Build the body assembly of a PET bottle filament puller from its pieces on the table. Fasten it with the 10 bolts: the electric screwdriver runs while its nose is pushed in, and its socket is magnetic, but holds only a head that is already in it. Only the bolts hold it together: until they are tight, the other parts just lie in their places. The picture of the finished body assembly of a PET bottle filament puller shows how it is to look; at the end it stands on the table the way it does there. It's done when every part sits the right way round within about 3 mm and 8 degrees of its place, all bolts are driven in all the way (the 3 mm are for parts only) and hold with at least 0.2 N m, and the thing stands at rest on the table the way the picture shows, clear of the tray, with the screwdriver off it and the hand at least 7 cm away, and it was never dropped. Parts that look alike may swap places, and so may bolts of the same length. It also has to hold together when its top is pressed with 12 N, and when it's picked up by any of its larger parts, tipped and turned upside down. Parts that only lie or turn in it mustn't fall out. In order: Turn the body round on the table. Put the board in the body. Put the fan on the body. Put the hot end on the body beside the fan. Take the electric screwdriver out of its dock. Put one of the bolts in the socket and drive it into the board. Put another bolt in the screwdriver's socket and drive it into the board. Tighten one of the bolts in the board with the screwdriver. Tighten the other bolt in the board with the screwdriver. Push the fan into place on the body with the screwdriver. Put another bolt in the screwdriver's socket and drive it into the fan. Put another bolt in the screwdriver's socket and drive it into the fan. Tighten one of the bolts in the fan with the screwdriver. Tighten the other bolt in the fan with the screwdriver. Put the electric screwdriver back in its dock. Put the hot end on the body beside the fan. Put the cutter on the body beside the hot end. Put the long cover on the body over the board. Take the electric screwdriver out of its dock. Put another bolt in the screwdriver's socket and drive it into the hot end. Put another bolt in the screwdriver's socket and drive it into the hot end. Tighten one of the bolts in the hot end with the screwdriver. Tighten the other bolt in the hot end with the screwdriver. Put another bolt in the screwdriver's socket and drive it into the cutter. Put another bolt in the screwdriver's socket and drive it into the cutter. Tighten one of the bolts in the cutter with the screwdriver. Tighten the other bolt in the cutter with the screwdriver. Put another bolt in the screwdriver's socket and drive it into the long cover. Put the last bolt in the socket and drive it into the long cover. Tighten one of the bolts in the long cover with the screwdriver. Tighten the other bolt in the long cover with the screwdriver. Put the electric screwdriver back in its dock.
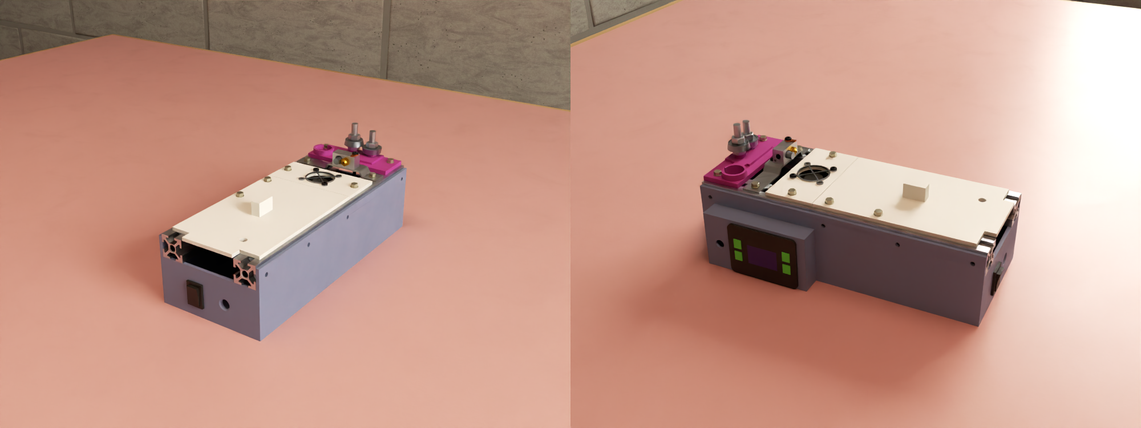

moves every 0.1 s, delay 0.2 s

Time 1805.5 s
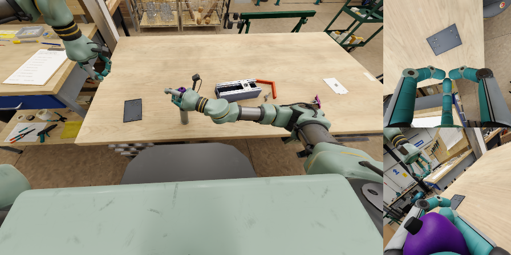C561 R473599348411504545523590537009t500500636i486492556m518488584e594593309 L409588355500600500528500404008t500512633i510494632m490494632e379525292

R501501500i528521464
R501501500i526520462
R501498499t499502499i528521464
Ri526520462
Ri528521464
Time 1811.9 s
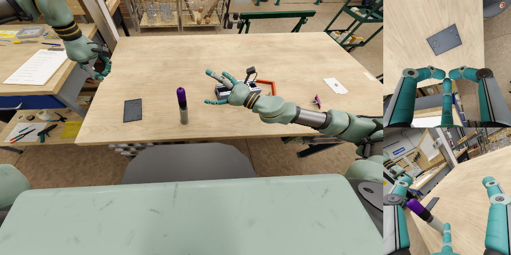C561 R524593356425509566538587531142t500418646i571541646m429541647e628577284 L409587356500600500528500404008t500512633i510494632m490494632e378525292

R546474528503513501500
R547473525503513501500
R547472521503514502500
R547472519503514503500
R548471516503513503500
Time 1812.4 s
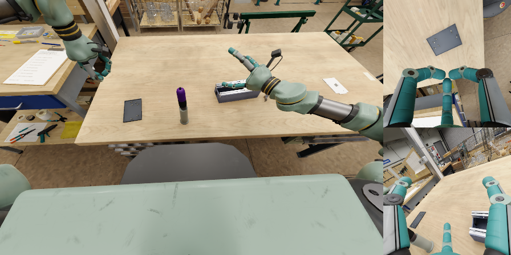C561 R545582370440507580543587525142t500418646i571541646m429541647e634569279 L409587356500600500528500404008t500512633i510494632m490494632e378525292

R548471514503513503500
R545471512504512503500
R539474509504511504500
R531479507503508503500
R522485505502506502500
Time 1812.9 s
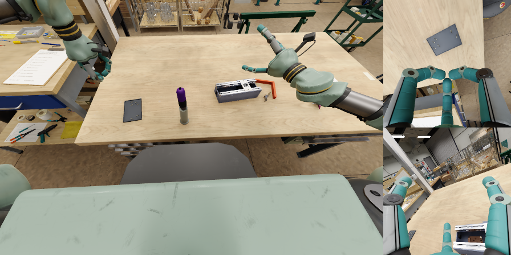C561 R569568378458500591543588520142t500418646i571541646m429541647e639562272 L411587357500600500528500404008t500512633i510494632m490494632e379524294

R513491503501504501500
R506495501501502501500
hold
hold
hold
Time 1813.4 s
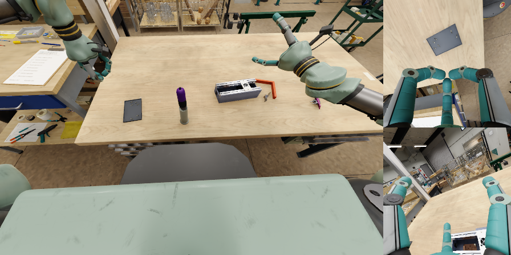C561 R577564381465497593542589519142t500418646i571541646m429541647e640560269 L411587357500600500528500404008t500512633i510494632m490494632e379524294

hold
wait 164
B500497500
B501492500
B502485500
B504478500
